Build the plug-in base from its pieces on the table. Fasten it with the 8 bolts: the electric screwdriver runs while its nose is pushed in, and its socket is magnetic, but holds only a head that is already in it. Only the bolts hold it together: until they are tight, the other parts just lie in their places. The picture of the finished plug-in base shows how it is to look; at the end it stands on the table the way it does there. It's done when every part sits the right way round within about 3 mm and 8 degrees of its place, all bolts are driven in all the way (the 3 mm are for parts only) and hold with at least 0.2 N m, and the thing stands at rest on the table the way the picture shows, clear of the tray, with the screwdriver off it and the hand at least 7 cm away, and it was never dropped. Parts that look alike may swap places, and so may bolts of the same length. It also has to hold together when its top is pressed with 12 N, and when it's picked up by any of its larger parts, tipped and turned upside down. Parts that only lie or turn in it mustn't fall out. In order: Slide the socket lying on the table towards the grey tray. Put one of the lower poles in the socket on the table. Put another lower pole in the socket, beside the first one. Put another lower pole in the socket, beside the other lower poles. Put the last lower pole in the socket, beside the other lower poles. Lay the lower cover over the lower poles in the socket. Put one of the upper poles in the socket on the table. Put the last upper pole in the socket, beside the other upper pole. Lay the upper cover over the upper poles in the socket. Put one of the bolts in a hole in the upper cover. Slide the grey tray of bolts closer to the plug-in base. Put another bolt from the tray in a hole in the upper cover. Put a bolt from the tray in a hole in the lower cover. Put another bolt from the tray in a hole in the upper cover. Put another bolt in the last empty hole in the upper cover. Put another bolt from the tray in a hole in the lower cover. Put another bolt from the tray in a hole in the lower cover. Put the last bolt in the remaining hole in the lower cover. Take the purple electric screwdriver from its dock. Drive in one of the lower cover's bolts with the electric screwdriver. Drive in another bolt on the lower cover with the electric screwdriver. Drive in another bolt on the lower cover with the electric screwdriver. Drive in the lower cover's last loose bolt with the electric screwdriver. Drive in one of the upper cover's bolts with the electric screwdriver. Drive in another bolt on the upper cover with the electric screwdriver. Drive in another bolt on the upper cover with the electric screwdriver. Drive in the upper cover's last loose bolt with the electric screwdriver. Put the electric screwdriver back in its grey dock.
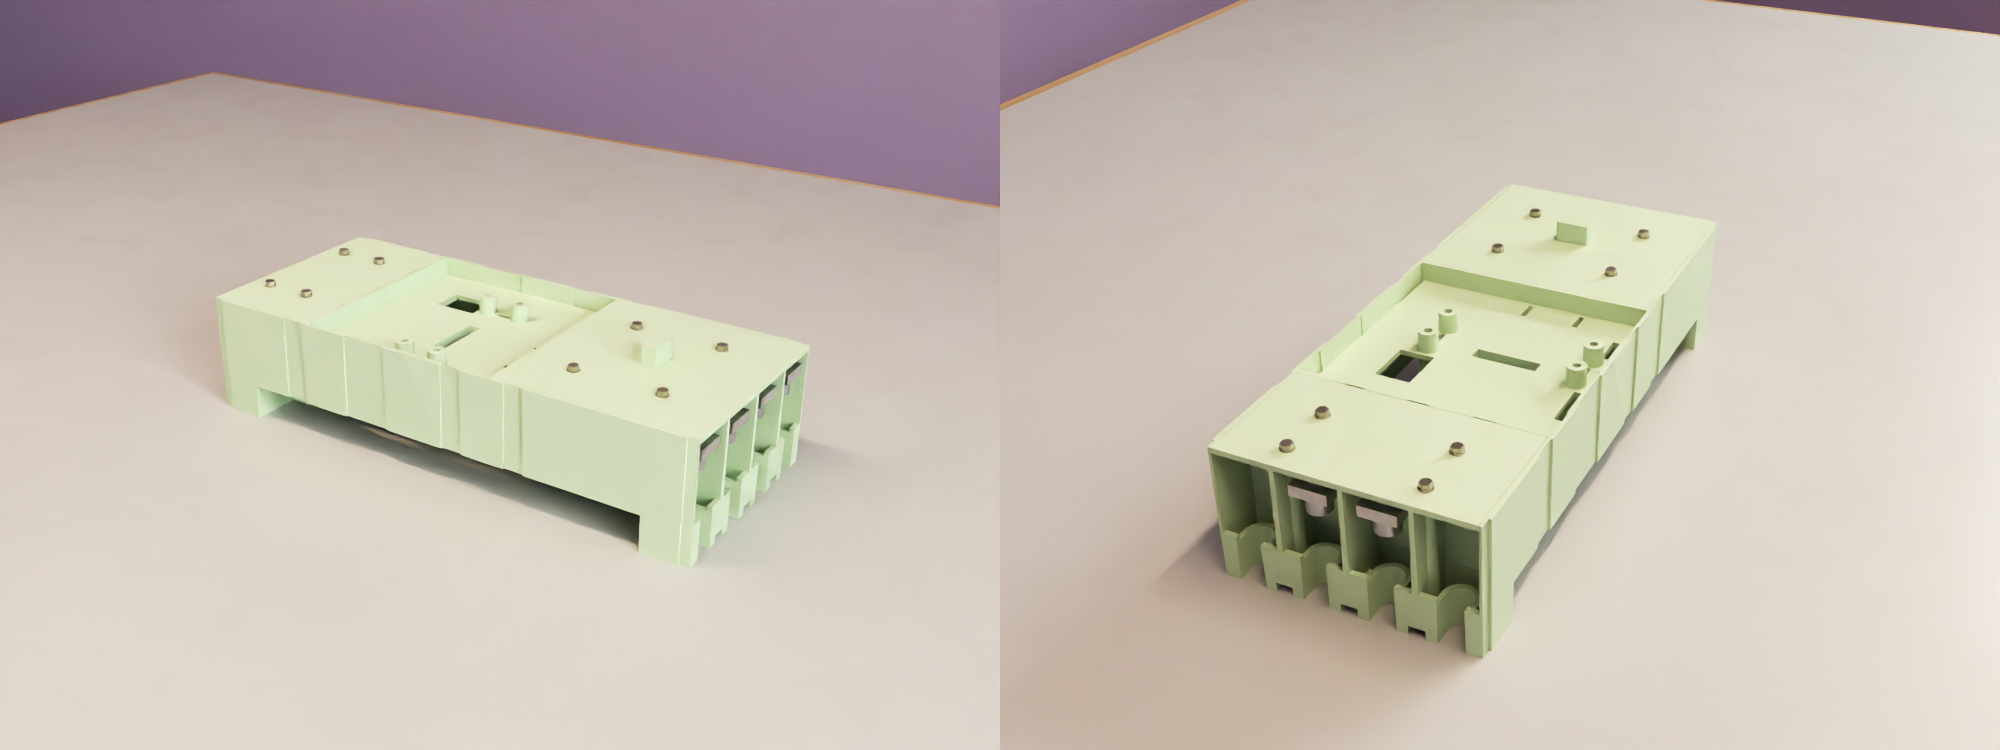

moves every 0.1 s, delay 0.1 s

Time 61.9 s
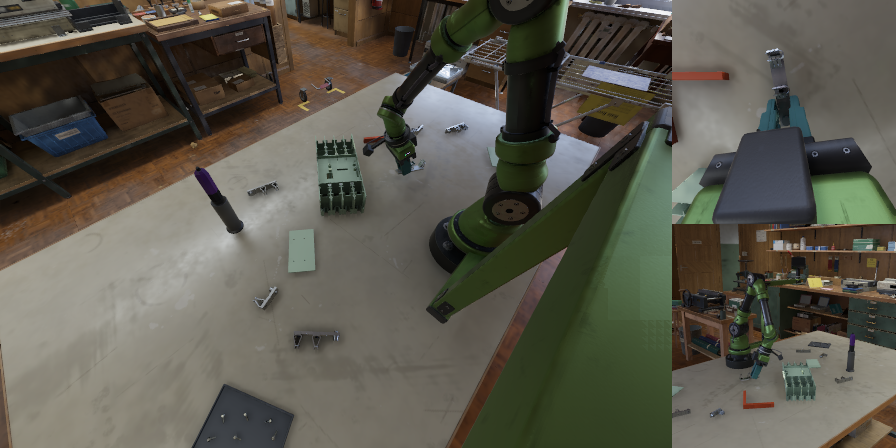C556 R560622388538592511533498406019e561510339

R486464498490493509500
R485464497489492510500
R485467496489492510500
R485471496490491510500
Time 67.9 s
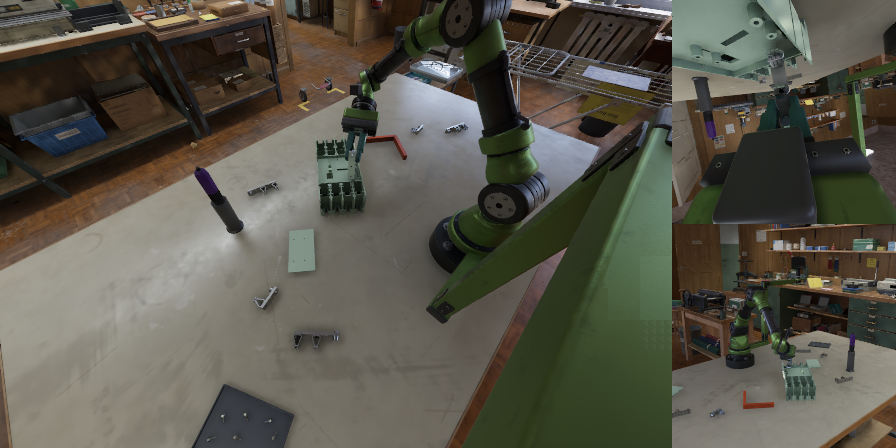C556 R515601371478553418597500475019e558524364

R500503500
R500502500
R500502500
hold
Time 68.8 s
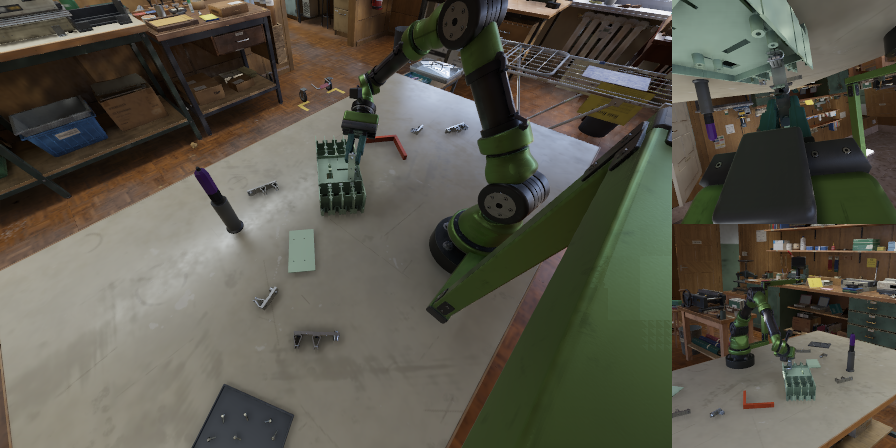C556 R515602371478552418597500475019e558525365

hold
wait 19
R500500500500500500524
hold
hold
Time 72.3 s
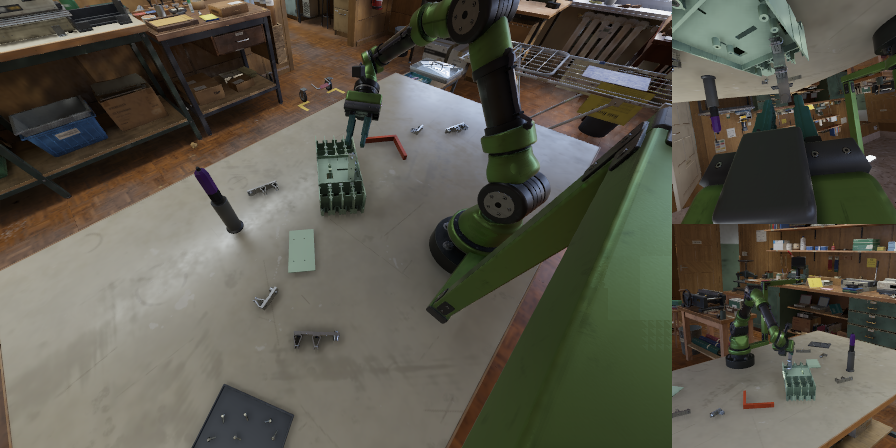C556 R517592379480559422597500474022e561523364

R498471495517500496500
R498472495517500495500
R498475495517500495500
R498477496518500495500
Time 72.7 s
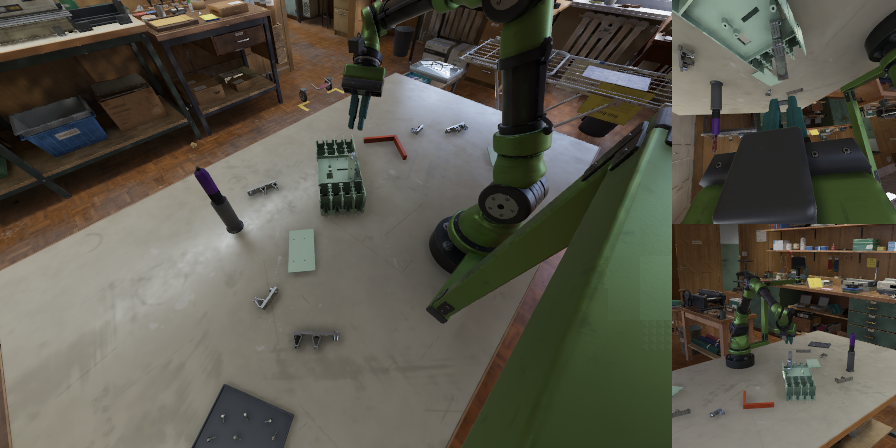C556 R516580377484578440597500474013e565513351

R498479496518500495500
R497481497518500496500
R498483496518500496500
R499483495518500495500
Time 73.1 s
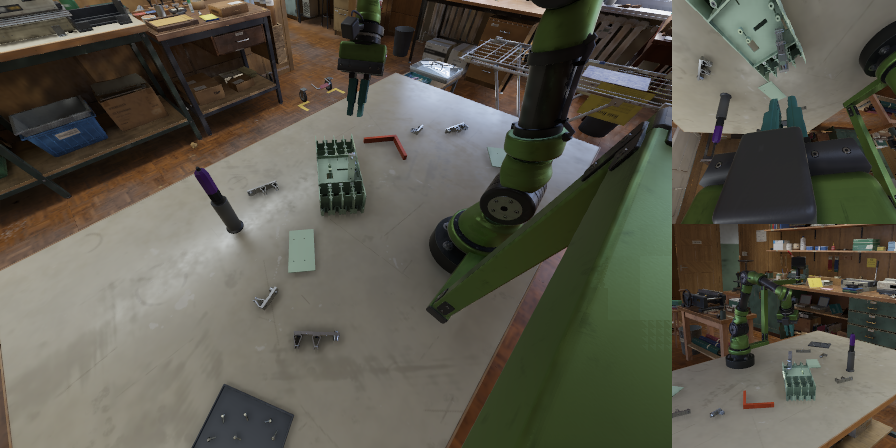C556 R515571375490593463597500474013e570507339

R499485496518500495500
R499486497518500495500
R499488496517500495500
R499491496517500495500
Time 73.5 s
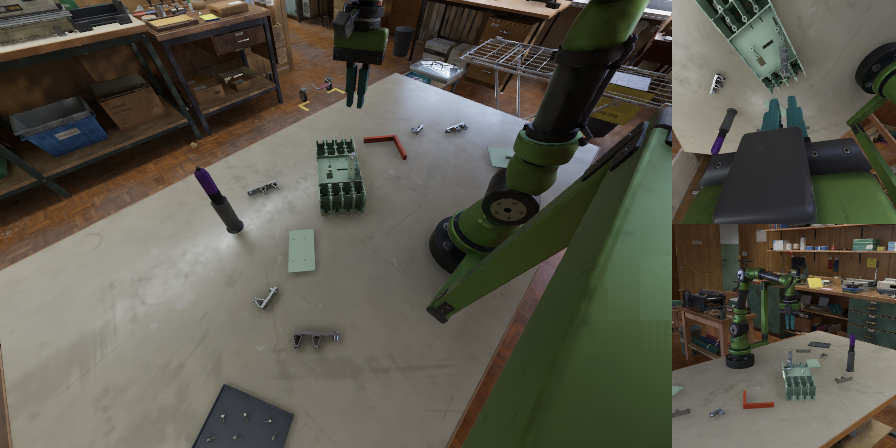C556 R515564374497599490597500474013e575504330

R499493496518500495500
R499494496518500495500
R499496496518499495500
R499497497518499495500
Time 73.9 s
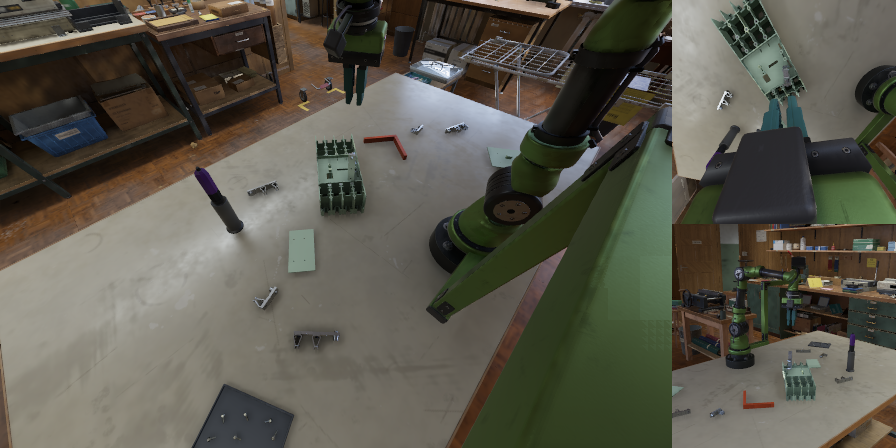C556 R514561372505598517597500474013e580503325

R499499497518500495500
R499501496518500496500
R499503496518500496500
R499505496518500495500
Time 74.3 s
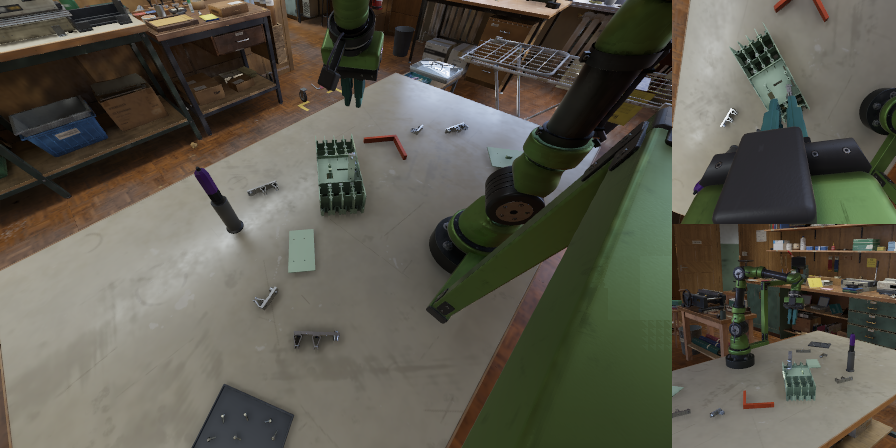C556 R514561370511589543597501475013e582503322

R499507495518500495500
R499509495518500495500
R499511495517500495500
R500513495517500495500
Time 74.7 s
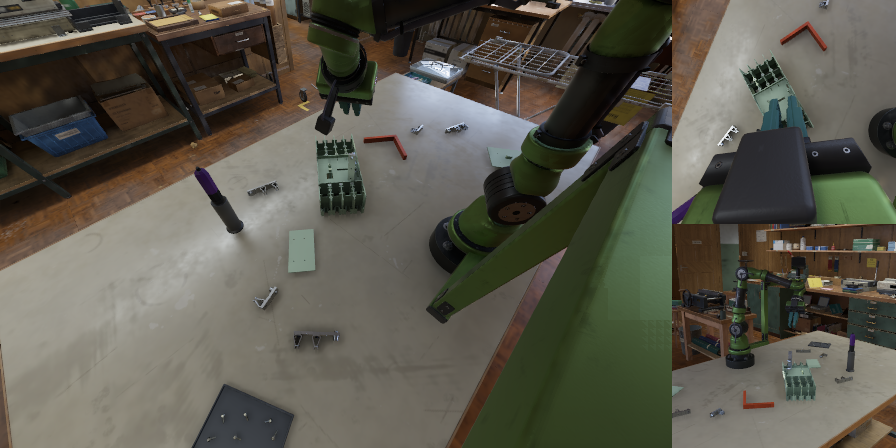C556 R514564368517573566597500475013e579503321

R499514494518500495500
R498516494518500495500
R498518494518500495500
R499520494518500495500
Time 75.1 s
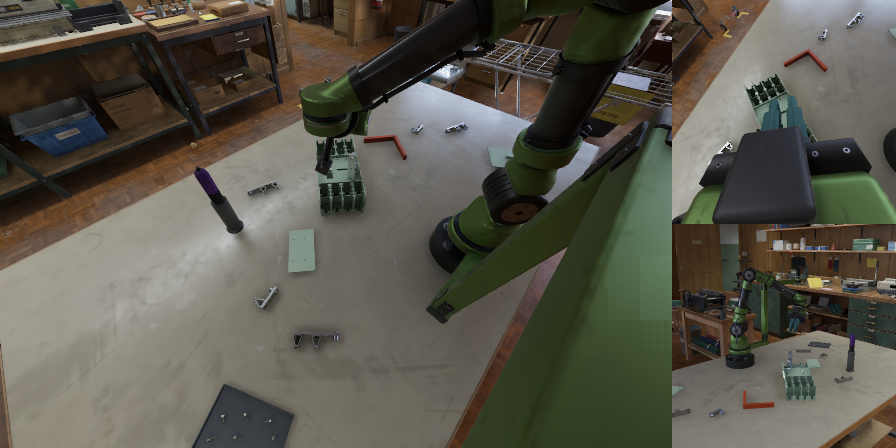C556 R513571366522551583597500475013e571505321

R500522493518500495500
R500525493518500496500
R500526493518500496500
R499528493517500495500
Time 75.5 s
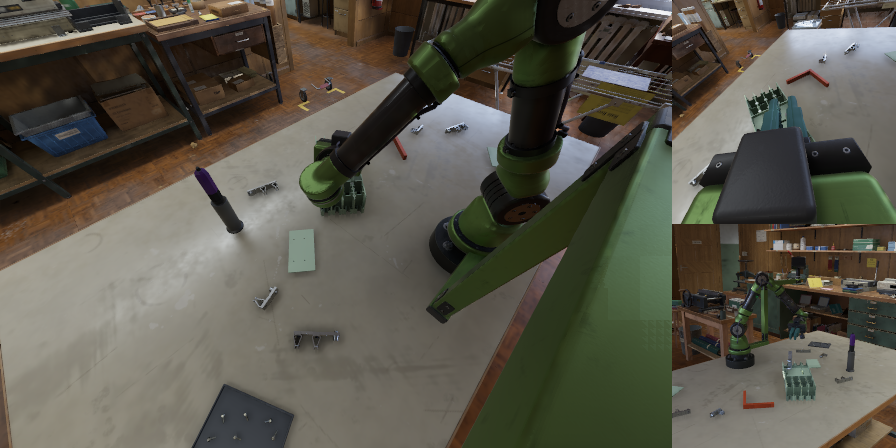C556 R513581363524525594597500475013e555510320

R499532493517500495500
R500533494516500495500
R502527500512500496500
R503518506508500498500
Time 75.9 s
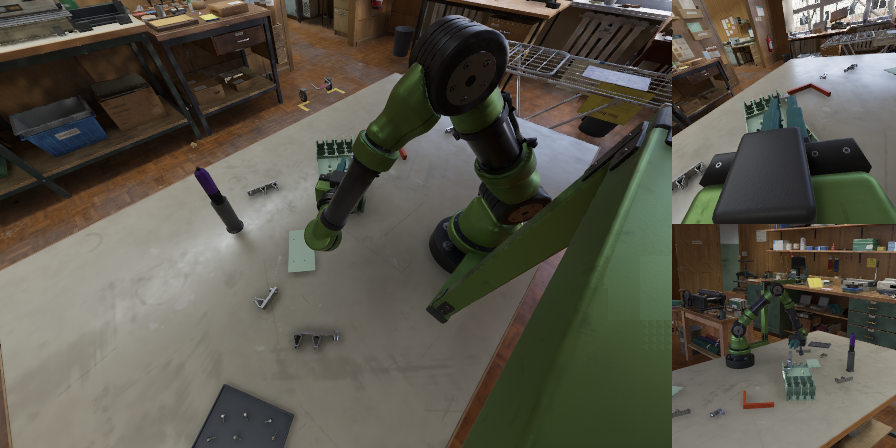C556 R513595360525499597597499475013e535524314

R502509509504500499500
R502502508
hold
hold
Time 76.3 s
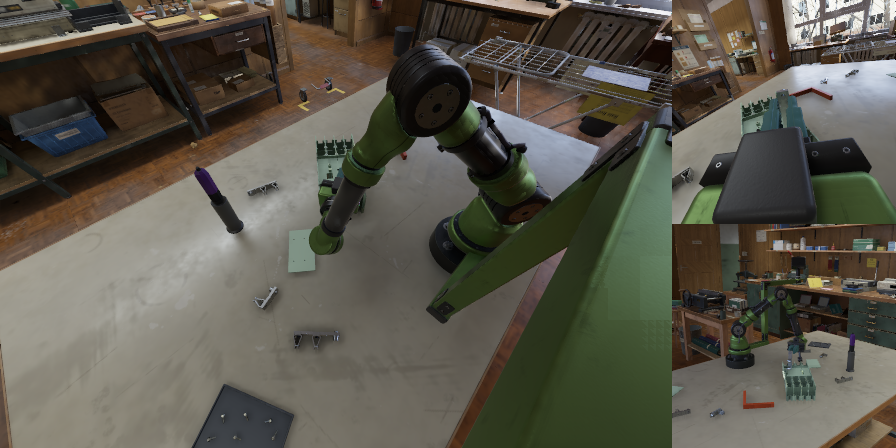C556 R514598364525493597597499475013e530531313

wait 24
R500500501
R500500503
R501499507
R502499510499500501500
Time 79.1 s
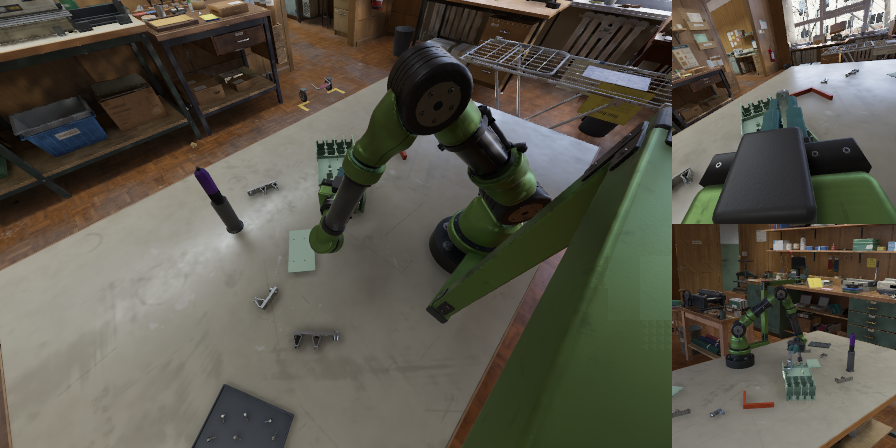C556 R514598364525493597597499475013e530530314

R502499511
R502499510499499500500
R501499508499499500500
R501500505
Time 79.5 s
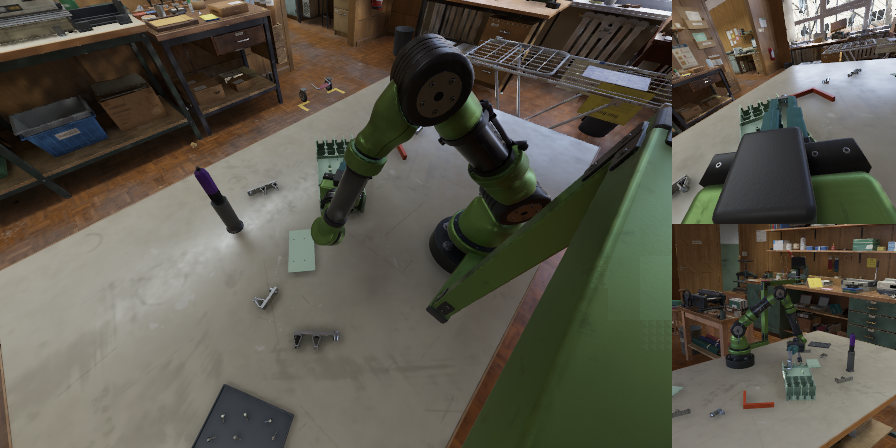C556 R514597369524495597597500476013e531529317

R500500503
R500500502
hold
hold
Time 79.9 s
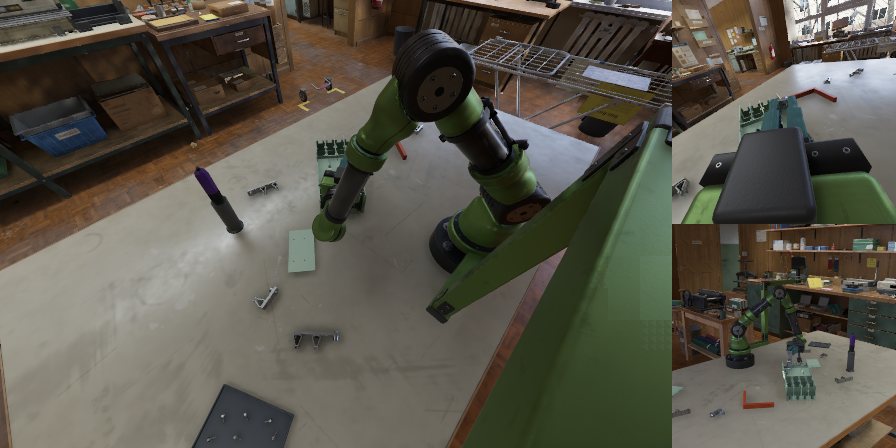C556 R515597370524495597597500476013e531528318

R500500500500500500496
hold
hold
R500500500500500500505
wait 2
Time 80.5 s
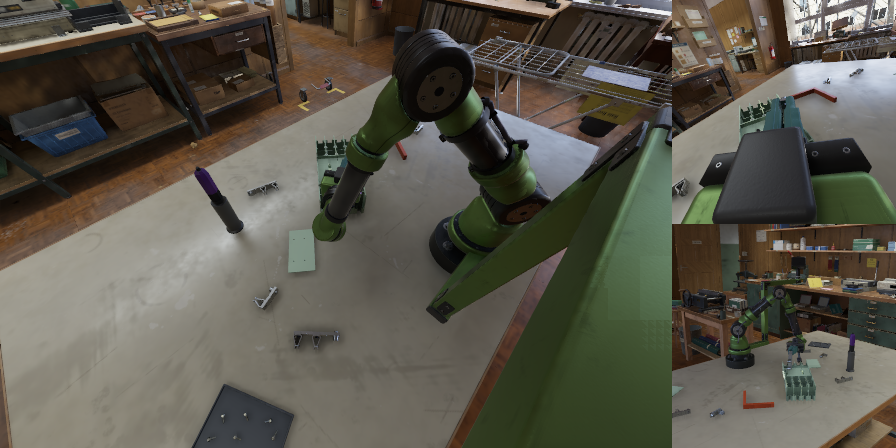C556 R515597370524495597597500476008e531528318

R500500500500500500492
hold
hold
hold
hold
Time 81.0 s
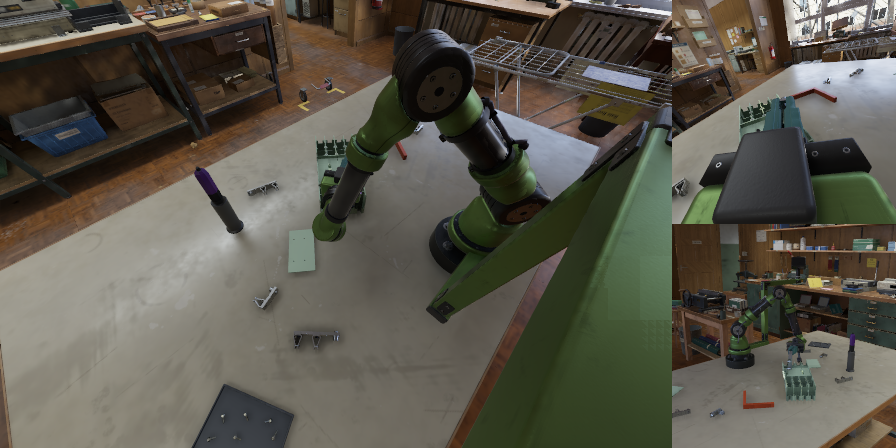C556 R515597370524495597597500476007e531528318

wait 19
R500497500
R499492500
R499484503498500500500
R500475507495500500500
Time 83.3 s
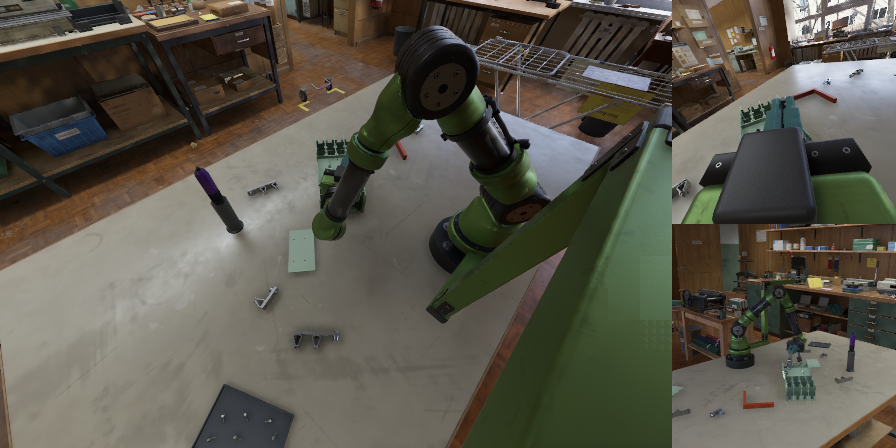C556 R515596370524496597597500476007e532527318

R499470513491500501500
R497469518486500501500
R497472521483500501500
R497476522483499501500
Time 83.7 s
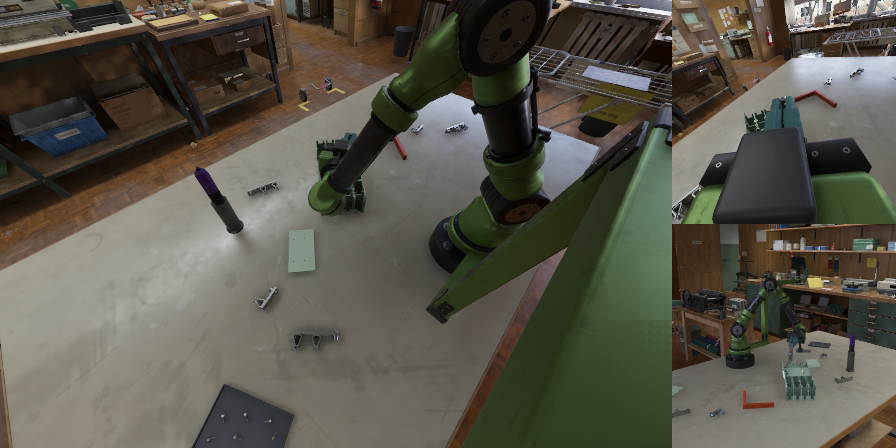C556 R514584376524510596597497476007e546515321

R498480522483499501500
R498483521482498501500
R499486521482498501500
R499489522482498501500
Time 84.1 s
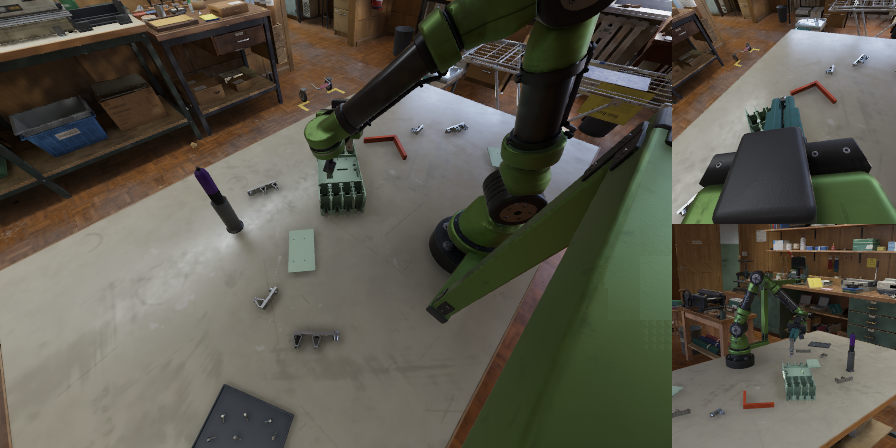C556 R513575385523536591597492479007e562508325

R499493523482498501500
R500496523482498501500
R500499522482498502500
R500503521483497502500
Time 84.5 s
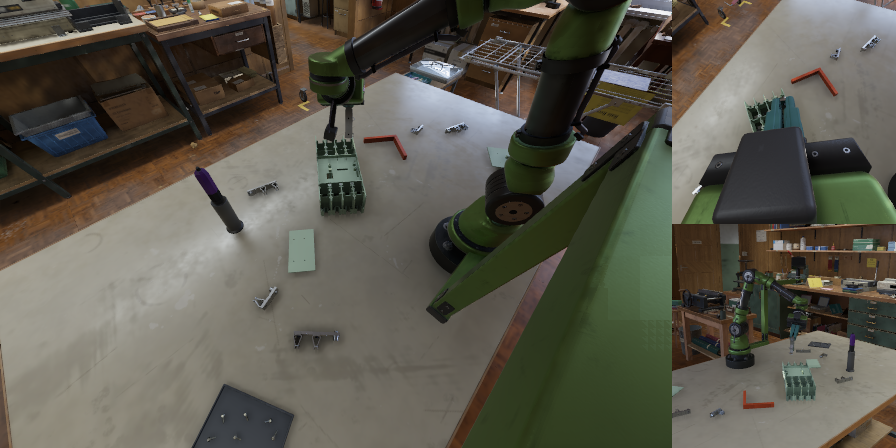C556 R513571395520560578598488484007e569506328

R500507520483497502500
R501510521482497502500
R501513521482497502500
R501516521482497502500
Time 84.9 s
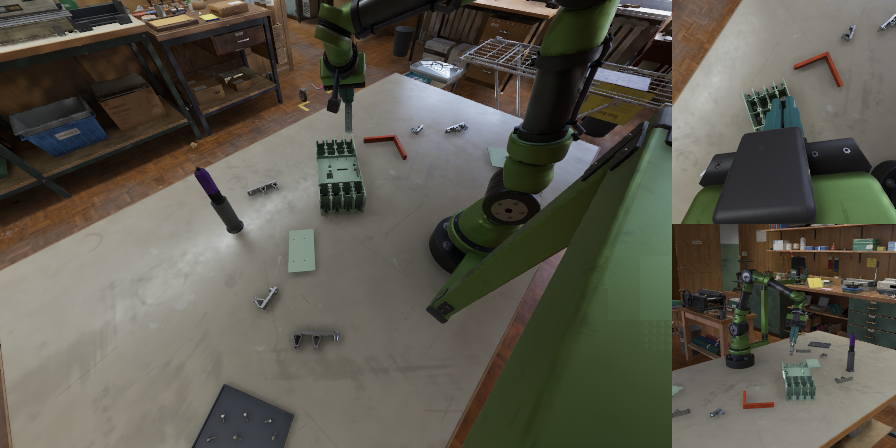C556 R513574404515579559599488491007e569506333

R501520521482497503500
R502523521483496503500
R502526520483496503500
R502528520483496503500
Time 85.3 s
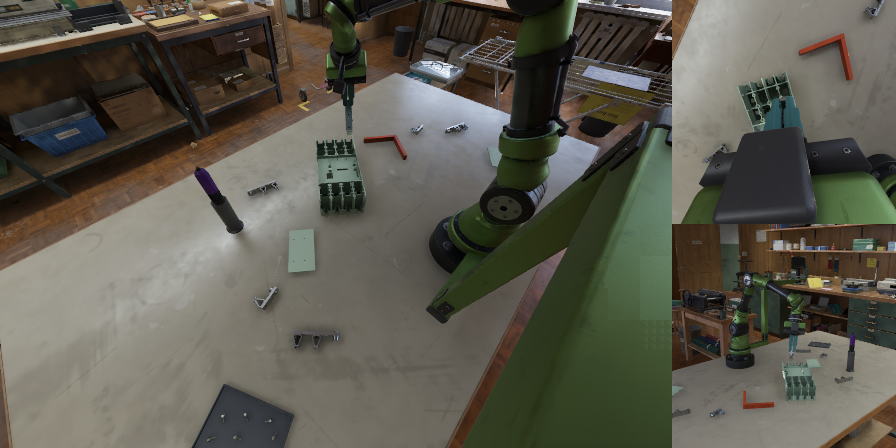C556 R513583414509593536600491499007e565510343

R502531519483496504500
R502534519483496504500
R502535516486497503500
R501533511490498502500
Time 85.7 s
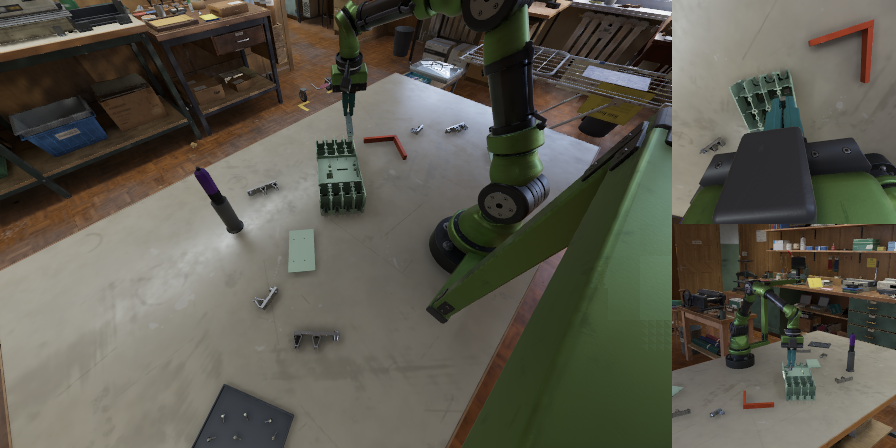C556 R514597422503599511600497507007e561519359

R501525506494498502500
R501515503497499501500
R501507501
hold
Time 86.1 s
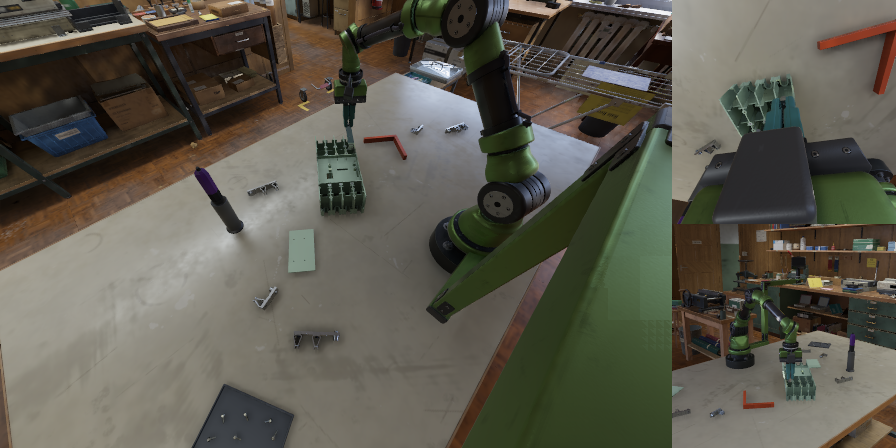C556 R515608426500600500600500509007e560526367

hold
hold
hold
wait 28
R500501500499500500500
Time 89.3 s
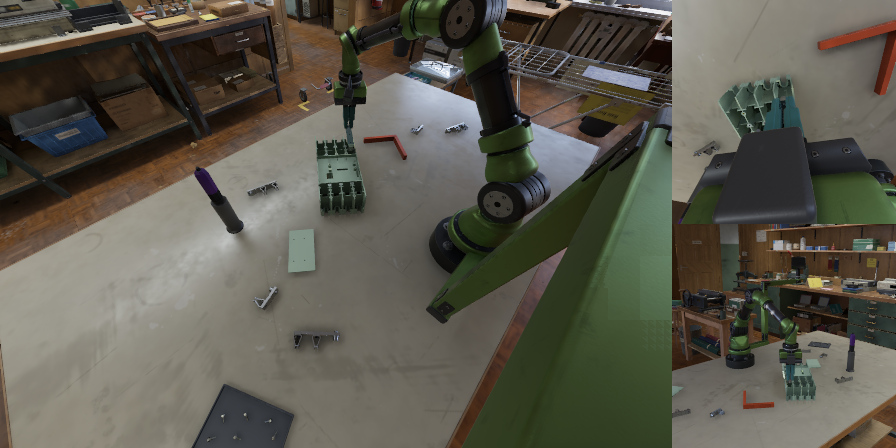C556 R515608426500600500600500509007e560526367

R500504500497500500500
R500506500497499500500
R500506499497499500500
R500505499
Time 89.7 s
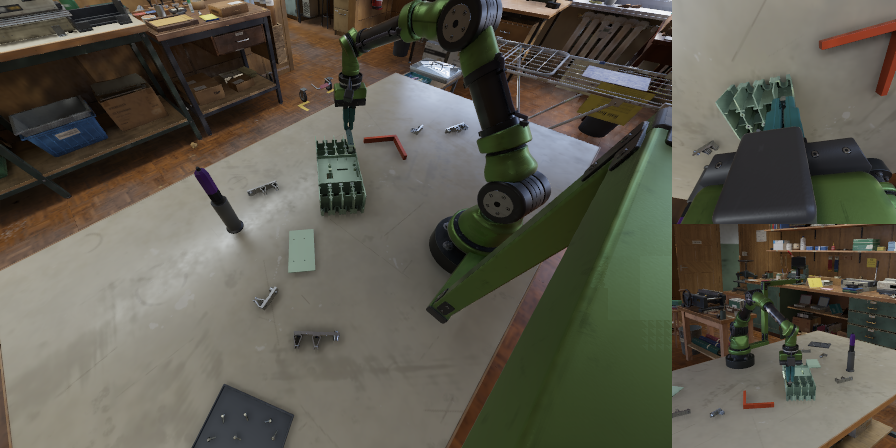C556 R515610426500600497599500510007e560528369

R500505500499500500500
R500505500
R499505500
R499506500
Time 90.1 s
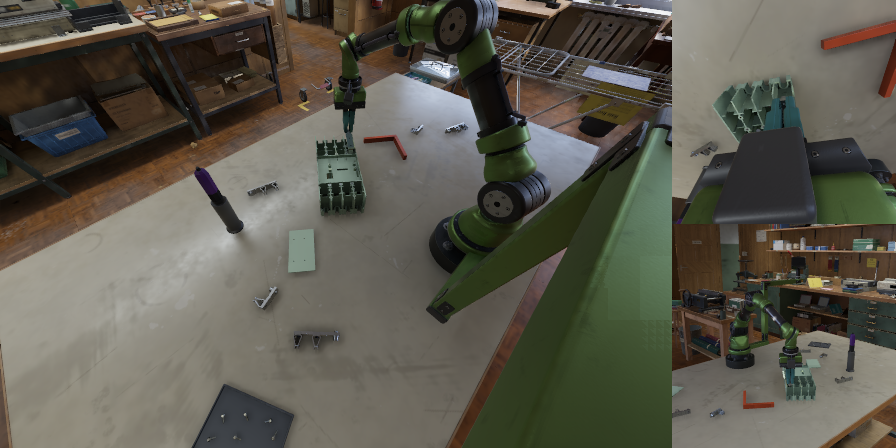C556 R515613426500600496599500510007e559529370

R500506500
R501506499
R501504500
R500503500
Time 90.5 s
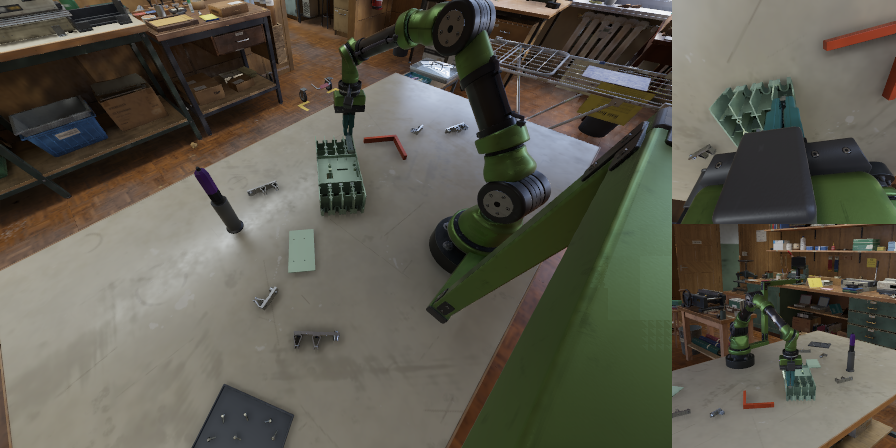C556 R515615425500600496599500510007e559530370

R500502500
R500502500
hold
R499501500500499500500
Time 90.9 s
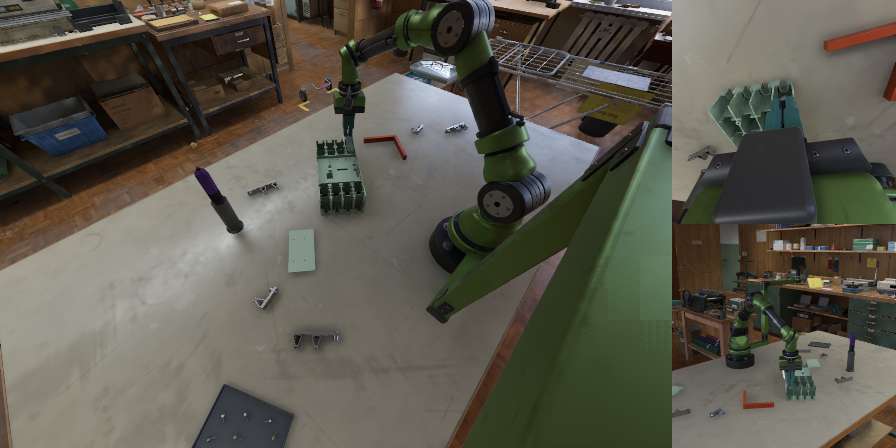C556 R515616426500600496599500510007e559530371

hold
hold
R500501499
R501501500500501500500
hold
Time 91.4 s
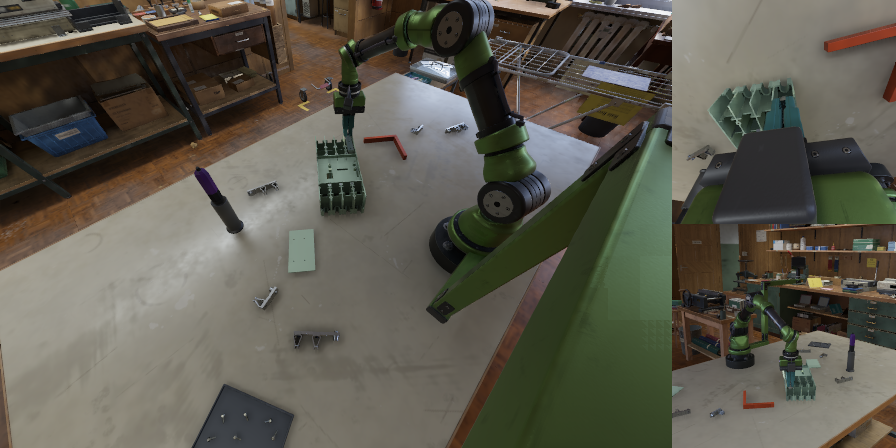C556 R514616426500600496599500511007e559530371

hold
hold
R500501501
hold
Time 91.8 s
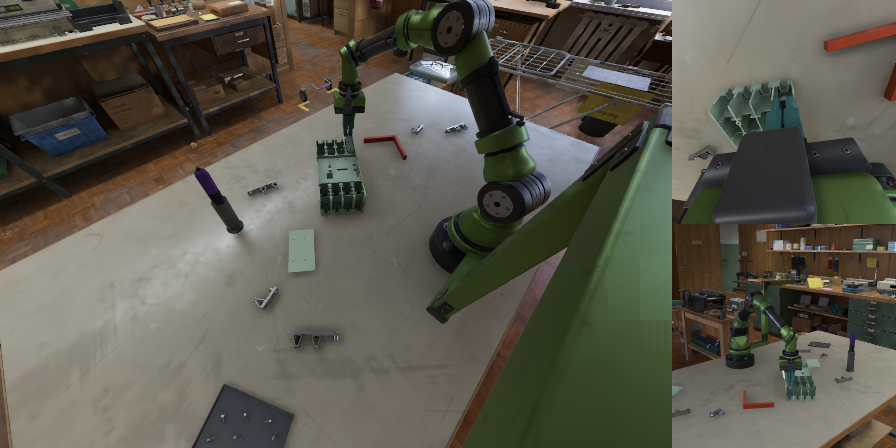C556 R515616426500600495599501510007e559530371

R499501500
R499501500500499500500
R499500499
R500500499
